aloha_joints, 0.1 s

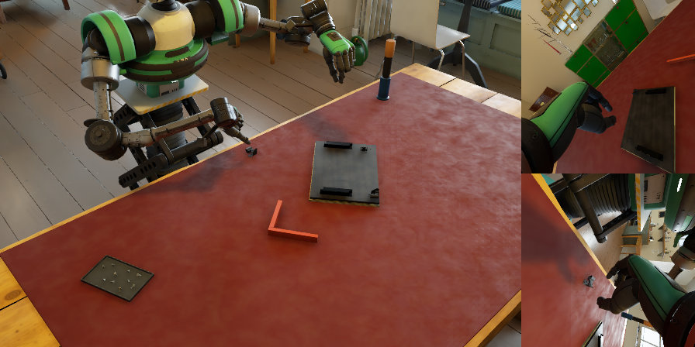R joints 54 29 -54 105 99 -87 -122, 375 40 850, 16 62 -77, -98 17 -7, 27, tips 15 18 125, 15 76 125, 6 44 74, -10 40 66, -21 39 59. L joints 49 62 -17 121 57 -77 25, 545 273 1038, 26 0 -96, -95 20 -26, 2, tips 15 -35 125, 16 -59 125, 6 -44 74, -10 -40 66, -21 -39 59. Torso joints 206. Base. Camera 1487 -855 1720, -61 54 -58, 66 75 0
[0.861, 1.082, -0.292, 2.107, 0.991, -1.351, 0.430, 0.02, 0.015, -0.035, 0.125, 0.016, -0.059, 0.125, 0.006, -0.044, 0.074, -0.010, -0.040, 0.066, -0.021, -0.039, 0.059, 0.940, 0.511, -0.941, 1.837, 1.723, -1.518, -2.131, 0.28, 0.015, 0.018, 0.125, 0.015, 0.076, 0.125, 0.006, 0.044, 0.074, -0.010, 0.040, 0.066, -0.021, 0.039, 0.059, 0.206, 0.000, 0.000, 0.000]

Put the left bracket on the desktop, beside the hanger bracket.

[0.860, 1.083, -0.291, 2.107, 0.992, -1.350, 0.429, 0.02, 0.015, -0.034, 0.125, 0.015, -0.059, 0.125, 0.006, -0.043, 0.074, -0.010, -0.040, 0.066, -0.021, -0.039, 0.060, 0.990, 0.421, -1.015, 1.775, 1.685, -1.590, -2.226, 0.28, 0.015, 0.018, 0.125, 0.015, 0.076, 0.126, 0.006, 0.044, 0.074, -0.010, 0.040, 0.066, -0.021, 0.039, 0.059, 0.206, 0.000, 0.000, 0.000]
